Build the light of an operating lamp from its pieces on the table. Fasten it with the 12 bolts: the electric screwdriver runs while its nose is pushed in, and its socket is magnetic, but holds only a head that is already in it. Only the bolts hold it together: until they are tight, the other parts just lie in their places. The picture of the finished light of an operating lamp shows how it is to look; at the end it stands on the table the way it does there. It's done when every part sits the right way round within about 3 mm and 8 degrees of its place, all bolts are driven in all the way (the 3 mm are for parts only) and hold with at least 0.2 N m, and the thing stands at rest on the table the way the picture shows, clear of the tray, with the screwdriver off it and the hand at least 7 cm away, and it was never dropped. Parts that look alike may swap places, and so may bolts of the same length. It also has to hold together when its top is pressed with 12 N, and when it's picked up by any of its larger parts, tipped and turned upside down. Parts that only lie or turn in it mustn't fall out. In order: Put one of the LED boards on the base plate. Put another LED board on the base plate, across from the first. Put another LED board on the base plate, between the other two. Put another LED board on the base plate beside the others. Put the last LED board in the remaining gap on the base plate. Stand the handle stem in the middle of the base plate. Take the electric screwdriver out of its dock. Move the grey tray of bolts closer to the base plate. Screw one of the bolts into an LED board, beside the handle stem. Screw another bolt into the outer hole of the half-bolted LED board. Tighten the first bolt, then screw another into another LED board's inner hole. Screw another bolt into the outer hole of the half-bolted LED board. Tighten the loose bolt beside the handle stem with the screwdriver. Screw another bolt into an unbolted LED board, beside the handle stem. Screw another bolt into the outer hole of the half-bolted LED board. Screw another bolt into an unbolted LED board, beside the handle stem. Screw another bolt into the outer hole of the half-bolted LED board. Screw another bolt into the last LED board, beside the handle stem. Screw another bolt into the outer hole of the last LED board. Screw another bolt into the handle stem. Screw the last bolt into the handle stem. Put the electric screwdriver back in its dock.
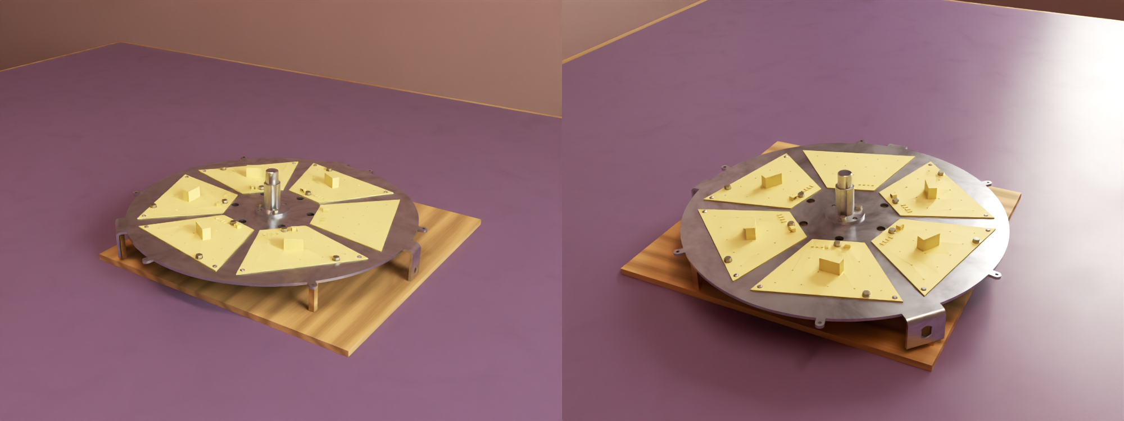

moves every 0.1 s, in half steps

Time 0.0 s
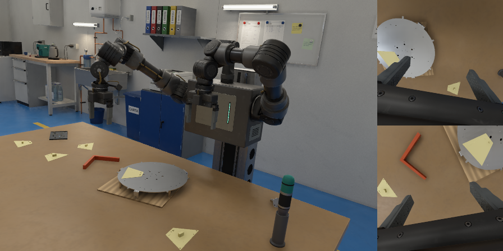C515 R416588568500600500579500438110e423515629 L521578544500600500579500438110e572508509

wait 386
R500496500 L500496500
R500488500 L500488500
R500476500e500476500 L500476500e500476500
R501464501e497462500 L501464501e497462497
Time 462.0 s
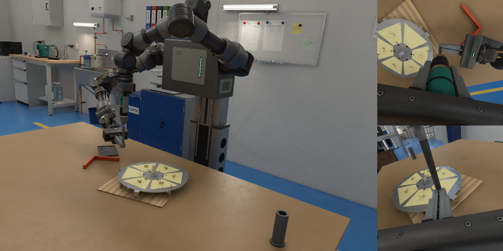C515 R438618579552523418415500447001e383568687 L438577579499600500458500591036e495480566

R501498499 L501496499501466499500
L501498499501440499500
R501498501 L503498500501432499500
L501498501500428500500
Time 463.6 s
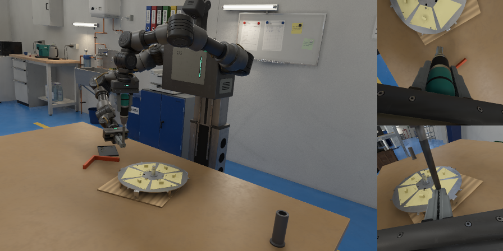C515 R439618579552524418415500447002e383568687 L439577579500600500411499455036e495489560

hold
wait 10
L501498499
hold
hold
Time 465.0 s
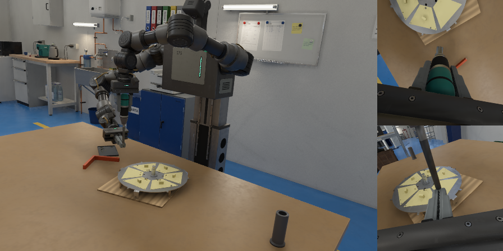C515 R438618579552524418415500447002e383568687 L439577579499600500411500455036e495489560

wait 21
R500500500500502500514
R500500500500502500507
R501500501500500500500 L501498501
hold
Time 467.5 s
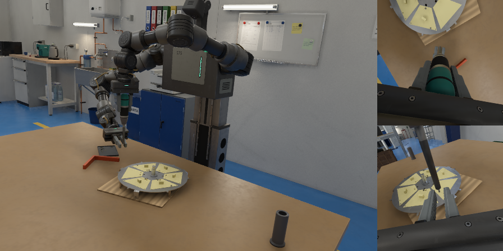C515 R438618579551524417415500448016e383568687 L439577579500600500411500455036e495489560

hold
hold
R497498506 L501496499
R486492524 L505490490
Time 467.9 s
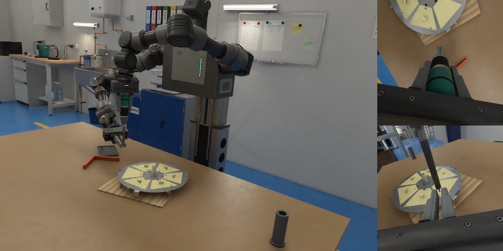C515 R438617579551524417415500447007e383568687 L439577579500600500411500455036e495489560

R465492538507506502500 L512490478500502500500
R432498542525524509500 L524496458500508500500
R406508534543540517500e466438540 L533504442500512500500
R394516528556552519500 L539508428500514500500e542494458
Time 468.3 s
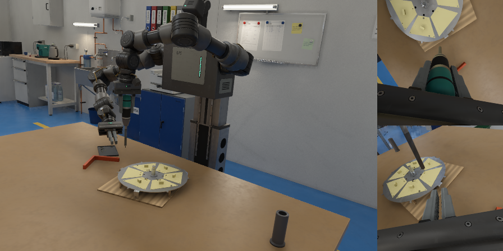C515 R424618587534543416407502464007e378560696 L443577570500600500408500460036e500489555

R393520529563558518500 L542510419500514500500
R398520543565562513500 L544510418500514500500
R406518561563566506500 L542510419500514500500
R415518576562570499500 L542508419500514500500
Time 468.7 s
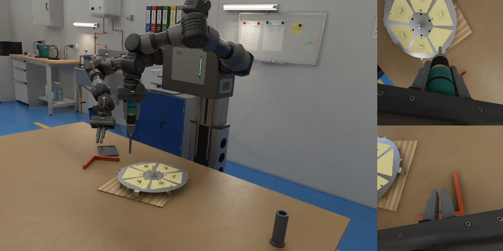C515 R405622596498576435400503507007e374548694 L452580554500600500405500469036e509489546

R429516585557572493500e487440430 L541508418499514499500
R449514589551574488500 L541508418497514500500e540498473
R466514589547578483500 L541510418499514501500
R484514586543582479500 L539508419499514501500
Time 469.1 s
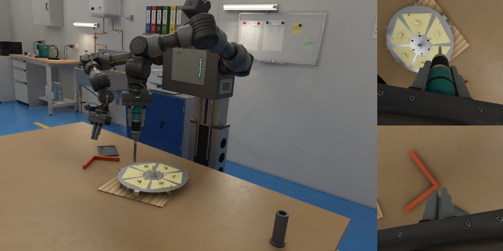C515 R395624613482593469416502554007e372538683 L459582538499600499402499478036e517489540

R500516579536584477500e506478442 L541514421500514500500
R513516567528586474500e504472452 L538520423500514500500
R521514554521588475500e504468461 L533532436500512500500
R526514542516590476500 L523550460499508499500
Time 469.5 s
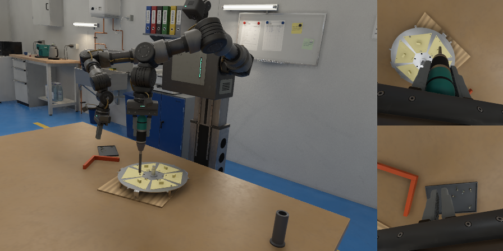C515 R397627624486599491453501588007e372533674 L466587525500600500401499486036e523492536

R527510526509590480500 L510554482
R525514518505590482500e503512497 L504550496
R518512508500590486500 L500530500
R514512503499592490500 L499514501
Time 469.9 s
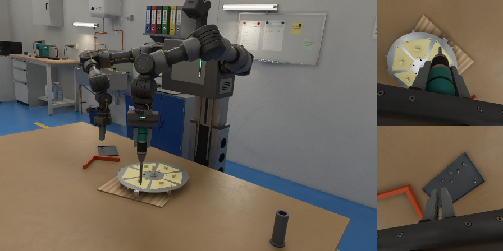C515 R401629628497600501520500598007e373534673 L467597522500600499401500488036e522498534

R513510499499590493500
R507508496499590496500
R502518496500586497500
R500536494500576500500
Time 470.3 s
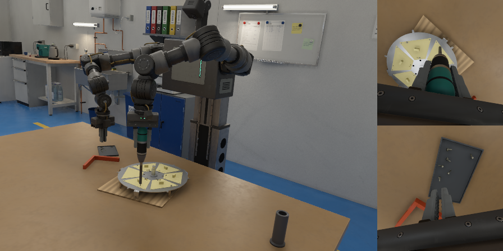C515 R403632627500600501571499570007e373538674 L467597522500600499401500488036e522499534

R500552497500558500500e509532495
R500554497500532500500
R500542500
hold
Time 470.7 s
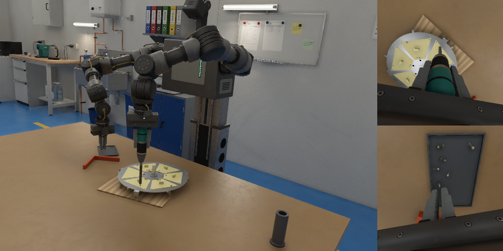C515 R402641627500600502584499554007e375544673 L467597522500600499401500488036e522499534

R501506501 L501496501
hold
R500500500
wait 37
R501502501
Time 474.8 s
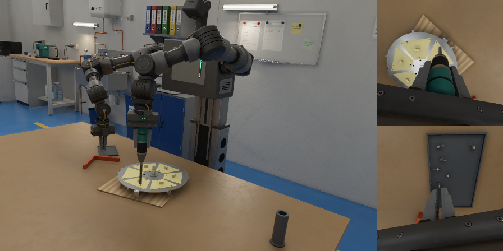C515 R403642627500600501584499555007e375545673 L467597522500600499401500488036e522499534

R501514501 L499500501
R500524500499502501500 L499504501
R500526500499504501500 L500506503e503514494
R500520500497508500500 L501504501
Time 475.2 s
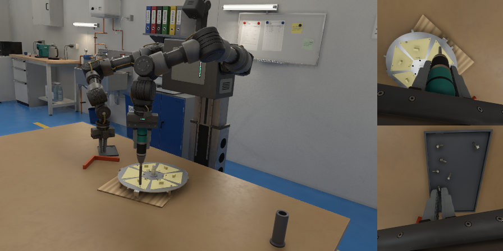C515 R402646627500600501585500553007e376547673 L467598523500600499401500488036e522500534

hold
hold
R501502501 L500498503
L499498501
